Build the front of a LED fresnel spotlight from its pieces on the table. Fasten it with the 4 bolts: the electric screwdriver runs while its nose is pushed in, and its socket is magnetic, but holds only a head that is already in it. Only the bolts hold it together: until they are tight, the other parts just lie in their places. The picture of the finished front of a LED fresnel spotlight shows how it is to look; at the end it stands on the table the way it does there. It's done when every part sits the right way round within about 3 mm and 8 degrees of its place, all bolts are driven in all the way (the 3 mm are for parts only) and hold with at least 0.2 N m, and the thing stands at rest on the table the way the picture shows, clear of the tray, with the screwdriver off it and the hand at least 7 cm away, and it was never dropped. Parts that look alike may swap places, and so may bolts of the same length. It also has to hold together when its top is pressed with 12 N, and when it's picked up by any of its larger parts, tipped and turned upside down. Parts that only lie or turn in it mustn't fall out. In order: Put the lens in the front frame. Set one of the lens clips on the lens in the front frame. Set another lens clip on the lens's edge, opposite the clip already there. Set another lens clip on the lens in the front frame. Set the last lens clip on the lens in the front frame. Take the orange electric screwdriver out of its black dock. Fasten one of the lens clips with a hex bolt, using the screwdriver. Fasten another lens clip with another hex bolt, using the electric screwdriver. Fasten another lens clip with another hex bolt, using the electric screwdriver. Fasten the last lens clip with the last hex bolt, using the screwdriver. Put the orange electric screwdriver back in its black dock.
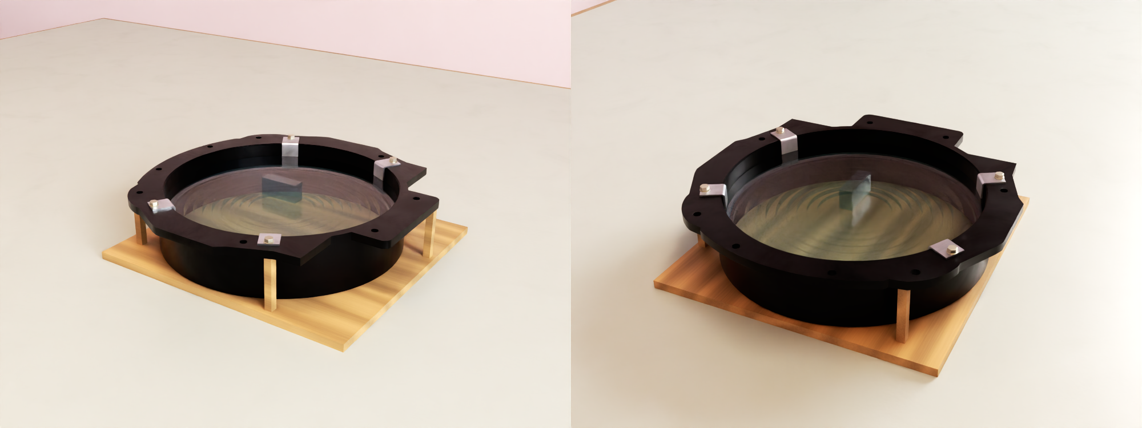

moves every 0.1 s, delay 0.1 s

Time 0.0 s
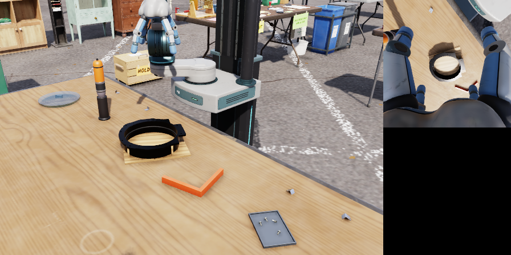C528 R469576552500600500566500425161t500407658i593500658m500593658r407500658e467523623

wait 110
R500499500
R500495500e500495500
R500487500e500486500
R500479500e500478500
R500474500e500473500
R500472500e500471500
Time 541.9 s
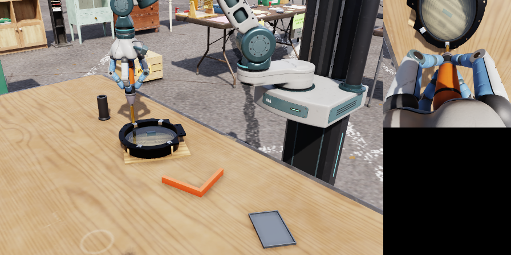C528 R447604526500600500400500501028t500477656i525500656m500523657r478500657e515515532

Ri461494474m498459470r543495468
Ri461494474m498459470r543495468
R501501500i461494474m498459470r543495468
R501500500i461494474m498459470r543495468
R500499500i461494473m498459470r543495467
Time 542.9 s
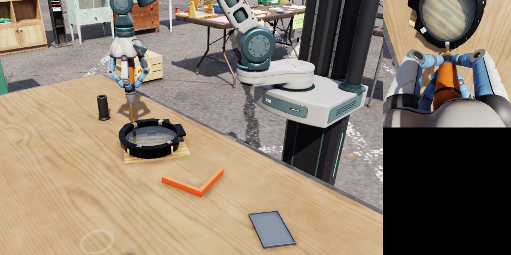C528 R447602526501600500400501501028t500477656i525500656m500523657r478500657e516514532

R500494501i461494473m499459470r543495467
R500496501i461494473m499459470r543495467
Ri461494473m499459470r543495467
Ri460494473m499459470r543495467
Ri460494473m499459470r543495467
Ri460494473m499459470r543495467
Ri460494473m499459470r543495467
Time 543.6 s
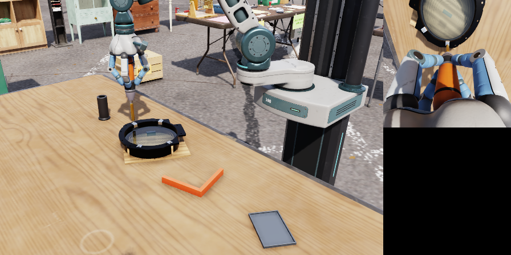C528 R447600526501600500400501501028t500477656i525500656m500523657r478500657e516514532

Ri460494473m499459470r543495467
Ri460494473m499459470r543495467
Ri460494473m499459470r543495467
Ri460494473m499459470r543495467
Ri460494473m499459470r543495467
Ri460494473m499459470r543495467
Ri460494473m499459470r543495467
Ri460494473m499459470r543495467
Ri460494473m499459470r543495467
Ri460494473m499459470r543495467
Ri460494473m499459470r543495467
Ri460494473m499459470r543495467
Ri460494473m499459470r543495467
Ri460494473m499459470r543495467
Ri460494473m499459470r543495467
Ri460494473m499459470r543495467
Ri460494473m499459470r543495467
Ri460494473m499459470r543495467
Ri460494473m499459470r543495467
Ri460494473m499459470r543495467
Ri460494473m499459470r543495467
Ri460494474m499459470r543495468
Ri460494474m499459470r543495468
Ri460494473m499459470r543495467
Ri460494473m499459470r543495467
Ri460494473m499459470r543495467
Ri460494473m499459470r543495467
Ri460494473m499459470r543495467
Ri460494473m499459470r543495467
Ri460494473m499459470r543495467
Ri460494473m499459470r543495467
Ri460494473m499459470r543495468
Ri460495473m499459470r543495468
Ri460495473m499459470r543495468
R500496500i460495473m499459470r543495467
R500489500i460495473m499459470r543495468
R500482500i460495473m499459470r543495468
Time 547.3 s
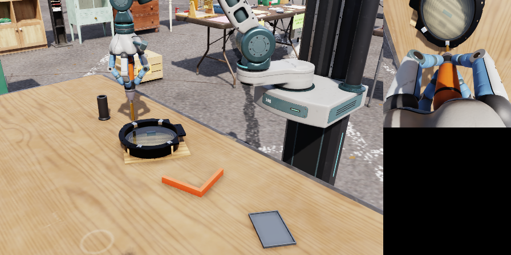C528 R447599526501600500400501501028t500477656i525500656m500523657r478500657e516514532

R500481500i460495473m499459470r543495468
R500485500i460495473m499459470r543495468
R501492500i460495473m499459470r543495468
Ri460495473m499459470r543495468
Ri460495473m499459470r543495468
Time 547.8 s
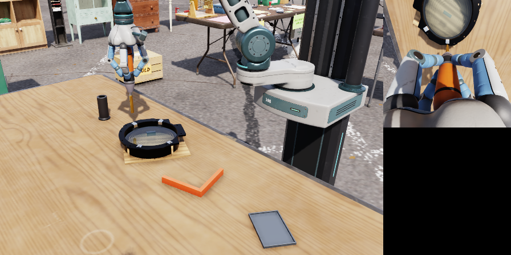C528 R447593526501600500400501501028t500477656i525500656m500523657r478500657e518513532

Ri460495473m499459470r543495468
Ri460495473m499459470r543495468
Ri460495473m499459470r543495468
Ri460495473m499459470r543495468 B495500500
Ri460495473m499459470r543495468 B483500500
Ri460495473m499459470r543495468 B468500500
Ri460495473m499459470r543495468 B456500500
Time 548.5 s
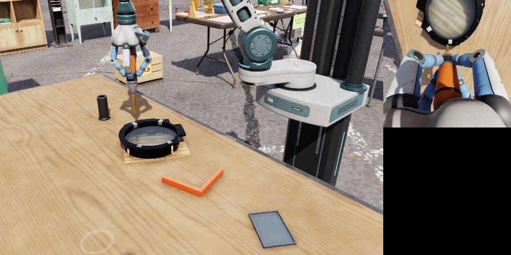C528 R449593528501600500400501501028t500477656i525500656m500523657r478500657e520513534

Ri460495473m499459470r543495468 B449500501
Ri460495473m499459470r543495468 B445500501
Ri460495473m499459470r543495468 B445500500
Ri460495473m499459470r543495468 B450500500
Ri460495473m499459470r543495468 B460500500
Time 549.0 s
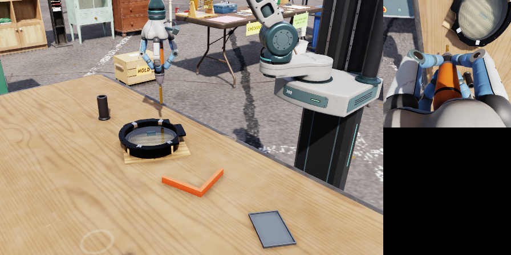C528 R473593549501600500400501501028t500477656i525500656m500523657r478500657e541513553

Ri460495473m499459470r543495468 B473500500
Ri460495473m499459470r543495468 B487500500
R498499500i460495472m499459470r543495467 B497500497
R498499503i460495472m499459470r543495467 B500500490
R498499511500502500500i460495473m499459470r543495468 B500500481
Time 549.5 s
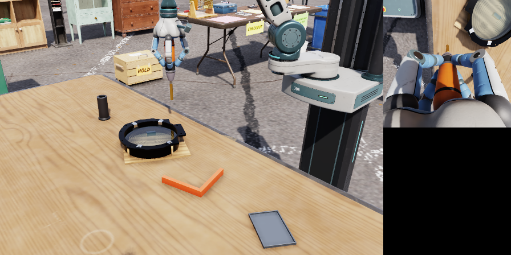C528 R480593556500600500400500501028t500477656i525500656m500523657r478500657e550513562

R498498519500504500500i460495473m499459470r543495468 B501500472
R497499521500504500500i460495472m499459470r543495467 B501500465
R498500519500503500500i460495472m499459470r543495467 B500500459
R500498518500503500500i460495472m499459470r543495467 B500500453
R501498517500503500500i460495472m499459470r543495467 B500500446
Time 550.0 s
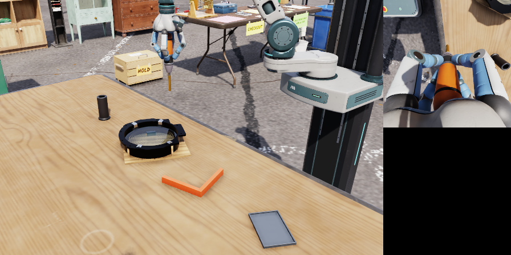C528 R477593582501600500402501517028t500477656i525500656m500523657r478500657e547513575

R501499516500503500500i460495472m499459470r543495467 B500500441
R502498516500503500500i460495472m499459470r543495468 B500500436
R503498514500503500500i460495472m499459470r543495468 B500500431
R503498512i460495472m499459470r543495467 B500500427
R503498511500502500500i460495472m499459470r543495468 B500500424
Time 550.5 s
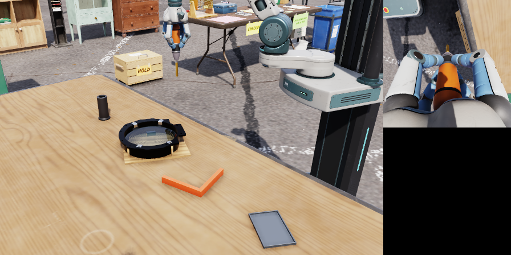C528 R483593632501600500412501548027t500477656i525500656m500523657r478500657e547514600

R503498509t500528484i460495472m499459470r543495468 B500500421
R503499506500501501500i460495472m499459470r543495468 B500500420
R503499504500501501500i460495472m499459470r543495468 B500500419
R503498503i460495472m499459470r543495468 B500500419
Ri460495472m499459470r543495468 B500500419
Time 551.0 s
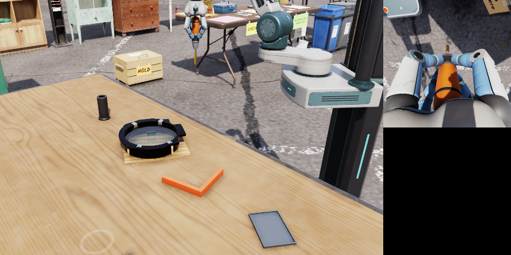C528 R506593680500600500433500574027t500477656i525500656m500523657r478500657e556514628

Ri460495472m499459470r543495468 B500500421
R499498498i460495472m499459470r543495468 B500500423
R497498496i460495472m499459470r543495468 B500500426
R495499494500499500500i460495472m499459470r543495467 B500500430
R493499494500498500500t500528483i460495472m499459470r543495467 B500500435
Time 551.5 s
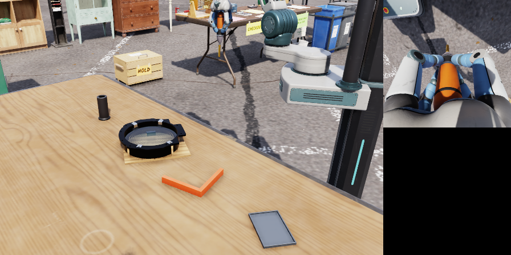C528 R539593713500600499458501591027t500477656i525500656m500523657r478500657e572514650

R491498493500498500500i460495472m499459470r543495467 B500500441
R489498493500498500500i460495472m499459470r543495468 B500500446
R488498492500497500500t500527484i460495472m499459470r543495468 B500500452
R488498492500497500500i459495472m499459470r543495468 B501500459
R486499492500497500500t500528484i459495472m499459470r543495468 B501500467
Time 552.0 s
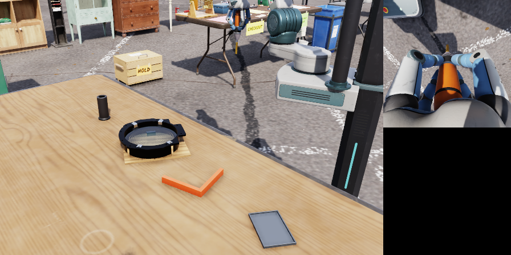C528 R562593728500600499473501596027t500477656i525500656m500523657r478500657e585514661

R483499492501497500500i459495472m499459470r543495468 B500500474
R483498491501497500500i459495472m499459470r543495468 B499500481
R484498491500497500500i459495472m499459470r543495468 B500500489
R483499491500496499500t500527484i459495472m499459470r543495468 B501500497
R481499491500496499500i459495472m499459470r543495468 B502500506
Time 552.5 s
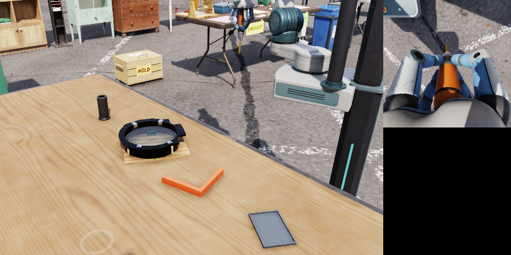C528 R565593729500600500475500597027t500477656i525500656m500523657r478500657e588513662

R482498490500497500500t500528484i459495472m499459470r543495468 B504500514
R482498489500496500500i459495472m499459470r543495468 B506500523
R481499490500496500500i459495472m499459470r543495468 B509501530
R482498489500496500500i459495472m499459470r543495468 B511501537
R484498489500497500500i459495472m499459470r543495468 B513501543
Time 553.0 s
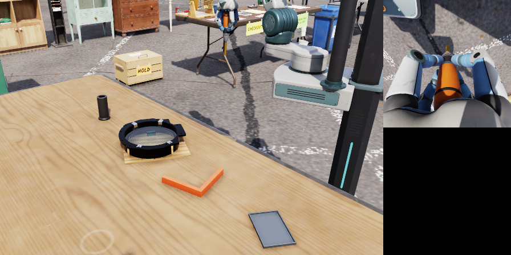C528 R541593719500600500461500592027t500477656i525500656m500523657r478500657e577513658

R487498490500497500500i459495472m499459470r543495468 B516501549
R487499490500497500500i459495472m499459470r543495468 B518501556
R487499489500497500500i459495472m499459470r543495468 B519501561
R490498488500497500500i459495472m499459470r543495468 B520502566
R492498490500498500500i459495472m499459470r543495468 B522502570
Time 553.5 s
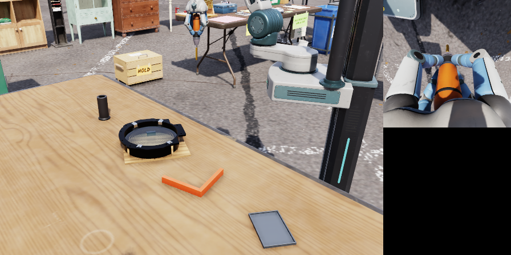C528 R500593693501600500438501578027t500477656i525500656m500523657r478500657e553513645

R493499491500498500500i459495472m499459470r543495468 B523502573
R495499493i459495472m499459470r543495468 B524502575
R497498493500498500500i459495472m499459470r543495468 B525502577
R498498494i459495472m499459470r543495468 B525502578
R499499496i459495472m499459470r543495468 B525502579
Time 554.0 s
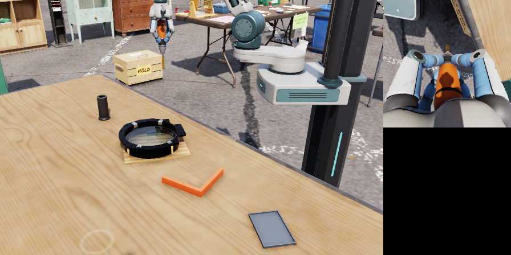C528 R464593654501600500417501556027t500477656i525500656m500523657r478500657e527512621

R500498497t500527484i459495472m499459470r543495468 B525502579
R500498499500500501500i459495472m499459470r543495468 B524502578
R500498501i459495472m499459470r543495468 B523502576
R502498504i459495471r543495467 B523502573
R501498506500501500500i459495471r543495467 B522502569
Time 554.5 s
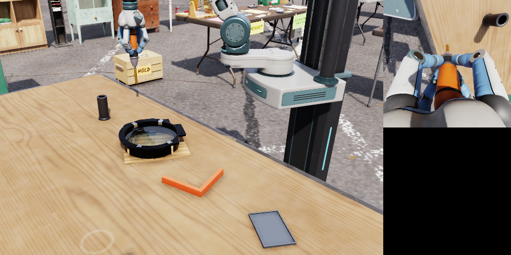C528 R438593598500600500403500525027t500477656i525500656m500523657r478500657e509512592

R501499508500502500500i459495471r543495467 B520502564
R501498510500502500500i459495471r543495467 B518502559
R501498512500502500500i459495471r543495467 B517502554
R499499513500502500500i459495471r543495467 B515502548
R498499514500503500500i459495471r543495467 B513501541
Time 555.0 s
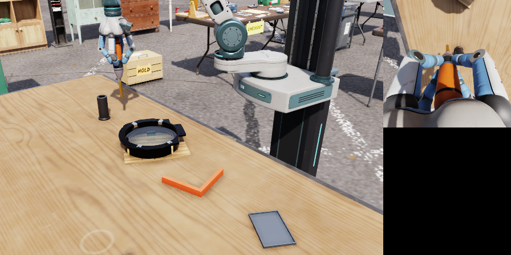C528 R430593560501600500400501505027t500477656i525500656m500523657r478500657e501512567

R498498516500503500500i459495471r543495467 B511501534
R498498517500503500500i459495471r543495467 B508501528
R498498516500503501500i459495471r543495467 B506501521
R498498517500503501500i459495471r543495467 B504501513
R497498518500503500500i459495471r543495467
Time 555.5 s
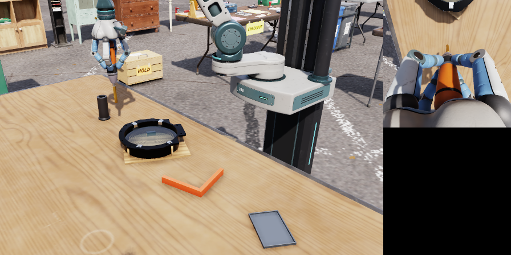C528 R428593549500600500400500500027t500477656i525500656m500523657r478500657e498513557

R497499518499503500500i459495471r543495467
R498498514499503500500i459495471r543495467
R499498507i459495471r543495467
Ri459495471r543495467
Ri459495471r543495467
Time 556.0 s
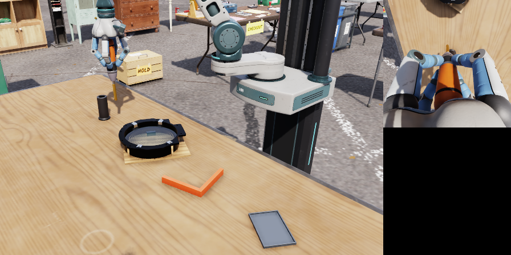C528 R427593555501600500400501504027t500477656i525500656m500523657r478500657e497513560

R501498501i459495471r543495467
Ri459495471m499458469r543495467
R500498501i459495471r543495467
Ri459495471r543495468
Ri459495471r543495468 B500500500
Ri459495471r543495468
Ri459495471r543495468
Ri459495471r543495468
R496497503i459495471r543495468
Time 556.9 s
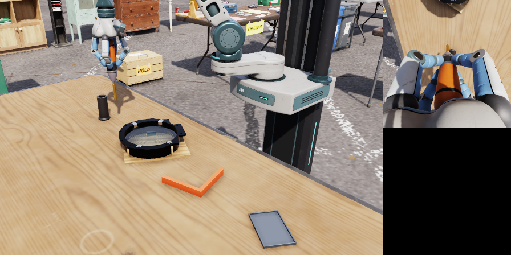C528 R427593555501600500400501503027t500477656i525500656m500523657r478500657e497513560

R487493509500501500500t500526485i459495471r543495468
R479490514500502500500i459495471r543495468
R474488518500502500500i459495471r543495468
R472487520500502500500i459495471r543495468
R471488519500503500500i459495471r543495468
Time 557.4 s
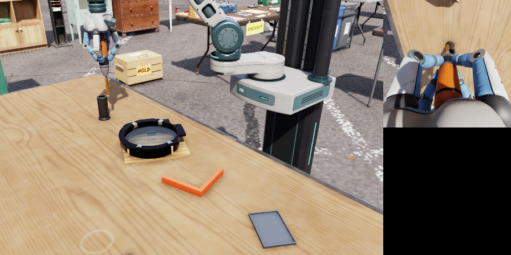C528 R419589560501600500400501505027t500477656i525500656m500523657r478500657e490517563

R476490516i459495471r543495468
R483493511500501501500i459495471r543495468
R491495506i459495471r543495468
Ri459495471r543496468
Ri459495471r543496468
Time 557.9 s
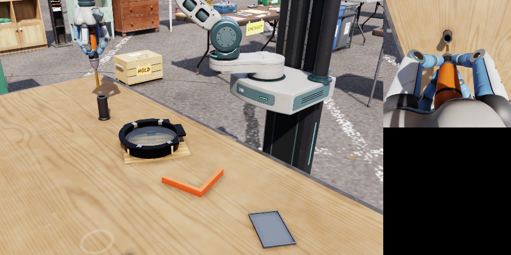C528 R407585568501600500400501508027t500477656i525500656m500523657r478500657e479527568

Ri459495471r543496468
Ri459495471r543496468
R500498500i459495471r543496468
Ri459495471r543496468
Ri459495471r543496468
Ri459495471r543496468
Ri459495470r543496467
Ri459495470r543496467
Ri459495471r543496468
Ri459495471r543496468
Ri459495471r543496468
Ri459495470r543496467
Ri459496470r543496467
Ri459496470r543496467
Ri459496471r543496468
Ri459496471r543496468
Ri459496471r543496468
Ri459496471r543496468
Ri459496471r543496468
Ri459496471r543496468
Ri459496471r543496468
Ri459496471r543496468
Ri459496471r543496468
Ri458496471r543496468
Ri458496471r543496468
Ri458496471r543496468
Ri458496471r543496468
Ri458496471r543496468
Rt500526486i458496471r543496468
Ri458496470r543496467
Ri458496470r543496467
Ri458496470r543496467
Ri458496470r543496467
Ri458496470r543496467
Ri458496470r543496467
Ri458496470r543496467
Ri458496470r543496467
Ri458496470r543496467
Ri458496470r543496467
Ri458496470r543496467
R502499499i458496470r543496467
R504501496i458496470r543496467
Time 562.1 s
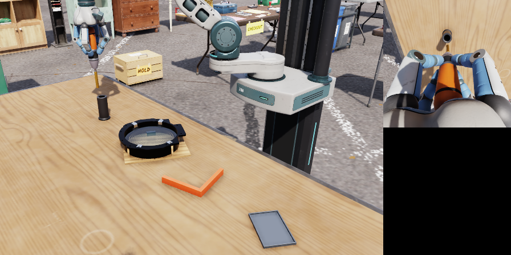C528 R407585568501600500400501508027t500477656i525500656m500523657r478500657e479527568

R506502494i458496470r543496467
R508504492i458496470r543496467
R508505492i458496470r543496467
R506506494i458496470r543496467
R503507497i458496470r543496467
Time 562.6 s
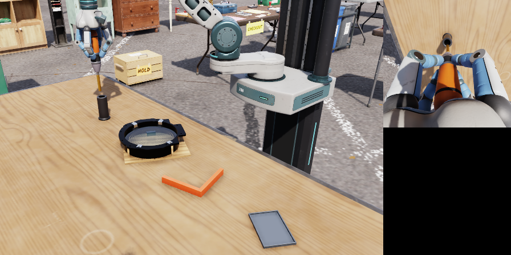C528 R410588565501600500400501508027t500477656i525500656m500523657r478500657e483524566

R501508499t500525486i458496470r543496468
R501509499i458496470r543496468
R501510499i458496470r543496468
R501512500i458496470r543496468
R500514500i458496470r543496468
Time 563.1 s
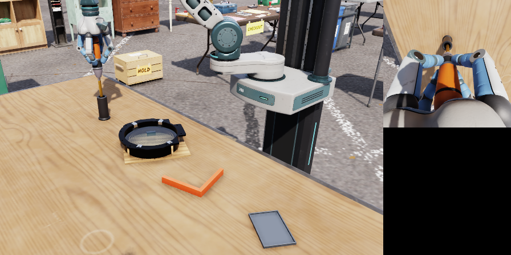C528 R411593564501600500400501508027t500477656i525500656m500523657r478500657e483523565

R500516500i458496470r543496468
R500517500i458496470r543496468
R501517501i458496470r543496467
R501517501i458496470m500458468r543496467
R500516500i458496470r543496467
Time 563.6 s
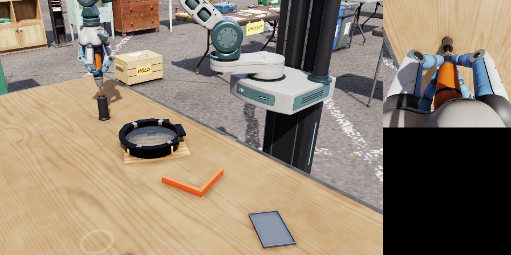C528 R411603564501600500400501508027t500477656i525500656m500523657r478500657e482525564

R500516499i458496470r543496468
R500514499i458496470r543496468
R500510500i458496470r543496468
R501505500i458496470r543496467
Ri458496470r543496467
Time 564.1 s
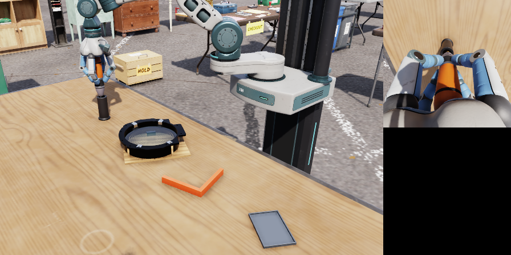C528 R411611564501600500400501508027t500477656i525500656m500523657r478500657e480527564

R500499500i458496470r543496467
Ri458496470r543496468
Ri458496470r543496467
Ri458496470r543496467
Ri458496470r543496467
Ri458496470r543496467
R500500500i458496470r543496467
R500501500i458496470r543496467
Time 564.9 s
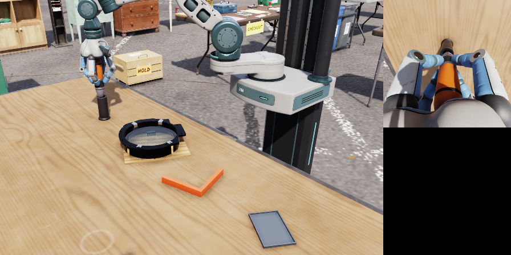C528 R411612564501600500400501508027t500477656i525500656m500523657r478500657e480527564

R501502500i458496470r543496467
R501502501i458496470r543496467
R500502501i458496470r543496467
R500502501i458496470r543496467
R499502500i458496470r543496467
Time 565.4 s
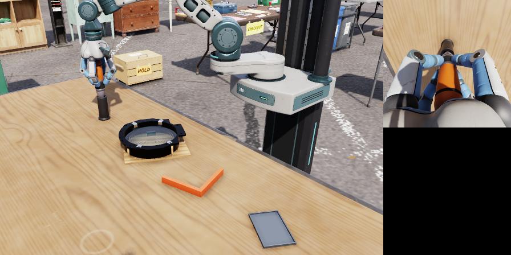C528 R411614564501600500400501508027t500477656i525500656m500523657r478500657e480527564

R499502500i458496469r543496467
Ri458496469r543496467
R499501500i458496469r543496467
Ri458496470r543496467
Ri458496470r543496467
R499499500i458496470r543496467
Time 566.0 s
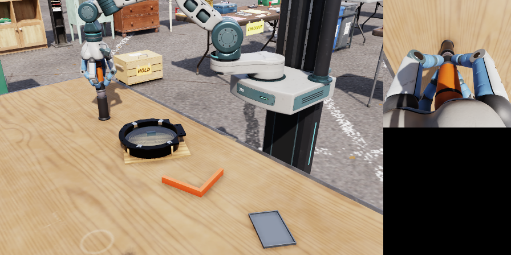C528 R411615564501600500400501508027t500477656i525500656m500523657r478500657e480527564

Ri458496469r543496467
Ri458496469r543496467
Ri458496470r543496467
Ri458496470r543496467
Ri458496470r543496467
R499499501i458496469r543496467
R499500501t500514493i474497486m500474485r526497485
Rt500501499i497500499m500497499r503500499
Rt500498500i502500500m500502500r498500500
Rt500496500i504500500m500504500r496500500
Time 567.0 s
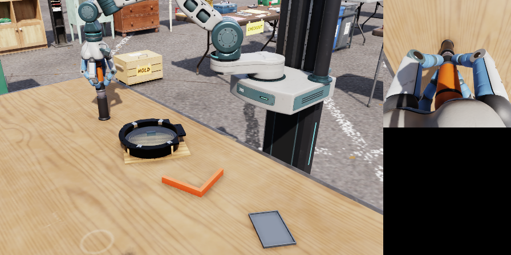C528 R411615564501600500400501508030t500476656i526500656m500525657r476500657e480527564

Rt500491500i509500500m500509499r490500499
Rt500476500i524500500m500522499r475500499
Rt500477501i521500501m500522500r477500500
Rt500486501i513500501m500515501r485500501
hold
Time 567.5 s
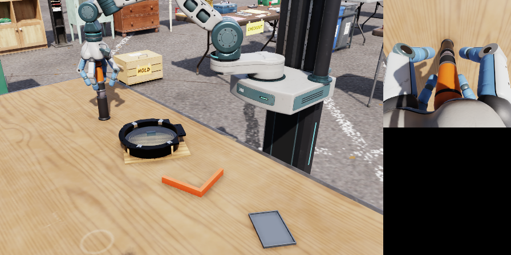C528 R411615564501600500400501508075t500452657i547500657m500546657r454500657e480527564

Ri501500500m500502500
R500500500
hold
R500498500
R500494500
R500487499
R499479499
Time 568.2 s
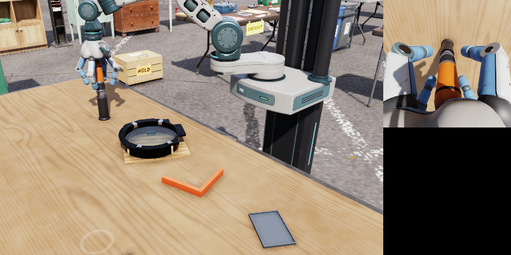C528 R411613564500600500400501508080t500451657i549500657m500549657r451500658e480527564

R499472499
R499469499
R500468498
R500468498500500500500
R499468499
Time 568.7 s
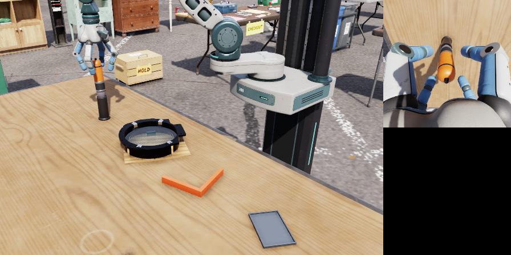C528 R411599563500600500400500508080t500451657i549500657m500549657r451500658e482524564

R500469500
R500474500
R501481499500500500500
R501489499
R500495500
